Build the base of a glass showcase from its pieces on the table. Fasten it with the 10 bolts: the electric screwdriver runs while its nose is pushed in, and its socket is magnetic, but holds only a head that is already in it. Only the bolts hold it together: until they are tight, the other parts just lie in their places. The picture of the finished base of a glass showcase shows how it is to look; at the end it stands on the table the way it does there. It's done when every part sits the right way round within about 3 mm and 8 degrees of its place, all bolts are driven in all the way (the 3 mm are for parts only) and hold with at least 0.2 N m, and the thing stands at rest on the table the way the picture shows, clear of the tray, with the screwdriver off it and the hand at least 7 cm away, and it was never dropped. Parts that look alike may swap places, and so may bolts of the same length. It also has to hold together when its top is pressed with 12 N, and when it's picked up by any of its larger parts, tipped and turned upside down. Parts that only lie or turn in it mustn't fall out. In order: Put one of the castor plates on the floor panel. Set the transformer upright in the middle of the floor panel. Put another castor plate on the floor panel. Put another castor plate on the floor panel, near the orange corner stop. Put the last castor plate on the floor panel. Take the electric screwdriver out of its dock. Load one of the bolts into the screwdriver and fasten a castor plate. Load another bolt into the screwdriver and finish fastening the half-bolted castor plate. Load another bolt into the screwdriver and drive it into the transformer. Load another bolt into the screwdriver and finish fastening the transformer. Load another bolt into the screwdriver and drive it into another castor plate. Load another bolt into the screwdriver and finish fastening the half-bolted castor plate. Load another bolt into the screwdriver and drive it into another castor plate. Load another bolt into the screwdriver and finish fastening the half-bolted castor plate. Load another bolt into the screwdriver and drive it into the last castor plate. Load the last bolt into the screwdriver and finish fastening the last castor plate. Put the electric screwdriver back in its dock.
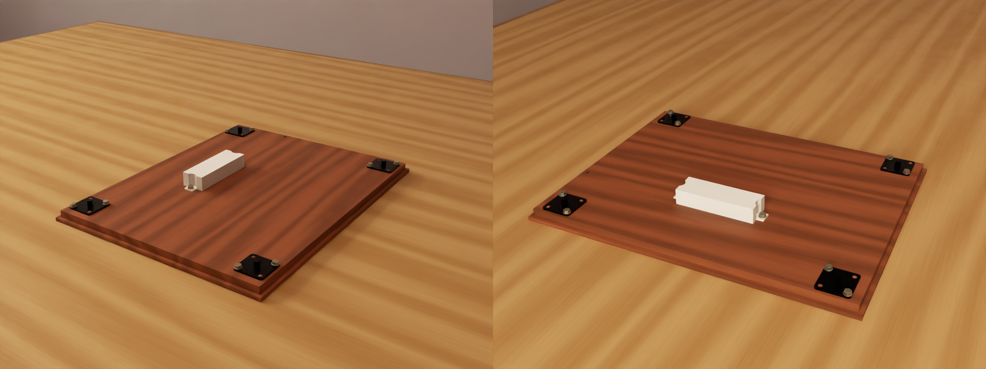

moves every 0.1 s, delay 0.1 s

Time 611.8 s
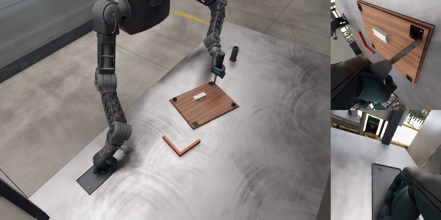C550 R433742361507598484409500459007t517531606i518563607m506543574r490540566e422703465 L582712487574525437568468567000t537435602i519465572m505466571r491470567e581673619

R492497497
R493495498
R495494498
R496493499
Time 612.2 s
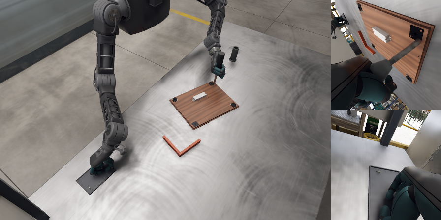C550 R430741359507598484409500459007t517531606i518563607m506543574r490540566e421703464 L582712487574525437568468567000t537435602i519465572m505466571r491470567e581673619

R498493500
R499495501 Lr499488481
hold
Lt497494496i503491485
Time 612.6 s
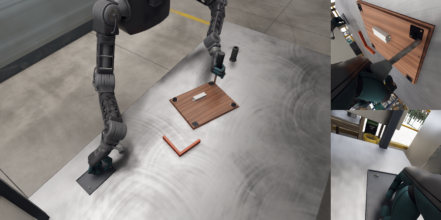C550 R429738359507598484409500459007t517531606i518563607m506543574r490540566e420702464 L582712487574525437568468567000t537435602i519465572m505466571r491470568e581673619

hold
Lm501490483
Lt497494497
R499500500
hold
hold
Lr500488481
hold
hold
hold
hold
Li502491484
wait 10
Lm501490482
hold
Lr499488480
hold
hold
hold
Lt497493496
hold
hold
R499497501
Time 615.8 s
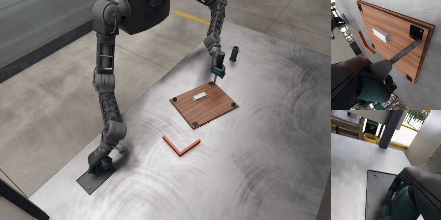C550 R429738359507598484409500459007t517531606i518563607m506543574r490540566e420702464 L582712487574525437568468567000t537435602i520465572m506466571r491470567e581673619

R499495502
R500495505498500499500
R501496508497500499500
R502498511496499499500
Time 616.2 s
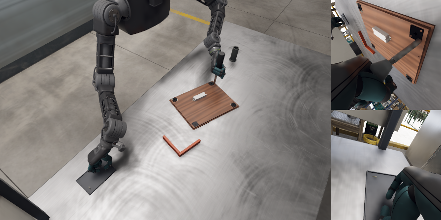C550 R430737360508598482409500459007t517531606i518563607m506543574r490540566e420703465 L582712487574525437568468566000t537435602i520465572m506466571r491470568e581673619

R502500510496499498500e493504513 Lr499488481
R503503509497499498500 Lm500490482
R503504508497499499500
R502504505
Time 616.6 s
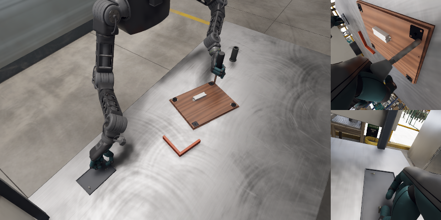C550 R431737364511597478410500457007t517531606i518563607m506543574r490540566e418705470 L582712487574525437568468567000t537435602i520465572m505466571r491470568e581673619

hold
R499500500
hold
hold
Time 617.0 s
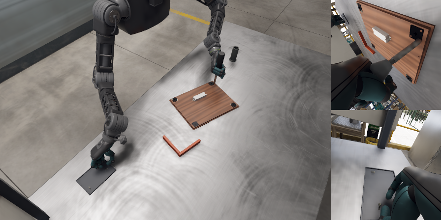C550 R432737365511597476410500457007t517531606i518563607m506543574r490540566e417705472 L582712487574525437568468567000t537435602i520465572m505466571r491470568e581673619

hold
hold
hold
Lt498494496
hold
hold
hold
Lm501490483
Lr500488481
Lt497494497
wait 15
Lr499488481
hold
hold
hold
hold
hold
R499497500
R498495498501499500500 Lm501490482
R494493492503497501500
R488493485505495503500
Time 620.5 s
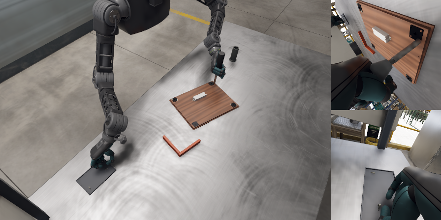C550 R431736365511597477410500457007t517531606i518563607m506543574r490540566e417705471 L582712487574525437568468567000t537435602i520465572m506466571r491470568e581673619

R483495477508491505500
R479499472510489506500
R478502471510489506500
R481504474509490506500
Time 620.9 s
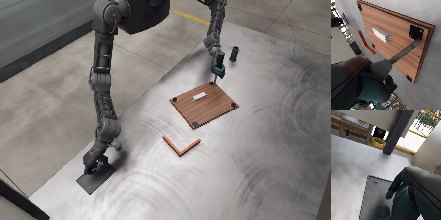C550 R425735356507599489416500446007t517531606i518563607m506543574r490540566e415700462 L582712487574525437568468567000t537435602i520465572m506466571r491470568e581673619

R486505481507492504500
R490505488504494503500
R495504495
hold
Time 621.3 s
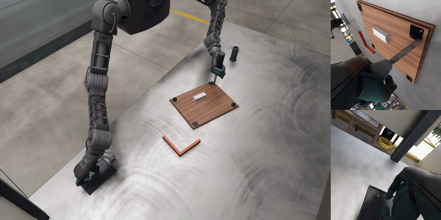C550 R418736348501600500423501437007t517531606i518563607m506543574r490540566e415694452 L582712487574525437568468566000t537435602i520465572m506466571r491470568e581673619

hold
Lm500490482
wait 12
Lt496494497
Lm501490483
hold
hold
hold
hold
hold
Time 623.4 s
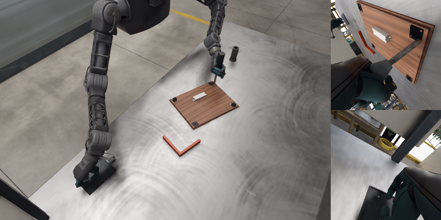C550 R418737347501600500423500436007t517531606i518563607m506543574r490540566e414694452 L582712487574525437568468567000t537435602i520465572m506466571r491470568e581673619

Lt497494496r499488480
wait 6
Lt498494497
hold
hold
Lr500488481
hold
hold
R499500499
R499502494t500503499i500498499m500500499r500500499
R500504488501499500500t500504499i500496499m500500497r500500497 Lm501490482
R500507485t501505498i501496498
R500510486500498500500t501504499i501496499m500500497r500500497
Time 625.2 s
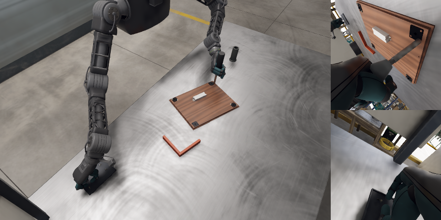C550 R418738344501600501423501436002t518534605i518560607m506543572r490540564e416692450 L582712487574525437568468567000t537435602i520465572m506466571r491470568e581673619

R499510492t500503499m500500497r500500497
R498508498i500498500m500500497r500500497
R498507501t500502500i500498500m500500497r500500497
R499506502t499497502i499502502m500500502r500500505
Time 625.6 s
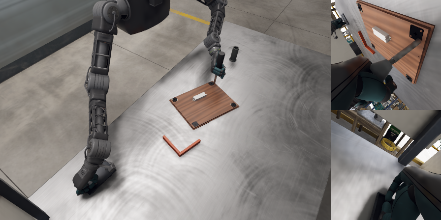C550 R418742341501600501424501435000t518538604i519557606m506543568r490540561e418690447 L582712487574525437568468567000t537435602i520465572m506466571r491470568e581673619

R500505502i499504503
Rm500500503
Ri499505504m500500502
Rt500499500i498506504m500500502
Ri498506505m500500502
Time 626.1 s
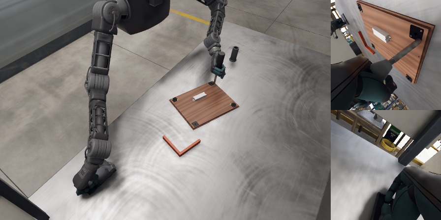C550 R418742341500600500424500435000t517535606i519556606m506543572r490540566e418690447 L582712487574525437568468566000t537435602i520465572m506466571r491470568e581673619

Ri498507505m500500502
Rm500500502 Lr499488480
R499506502i498507505 Lm500490482
Ri498508505m500501501
Rt500505500i499500504
Ri500498502
Ri500497501
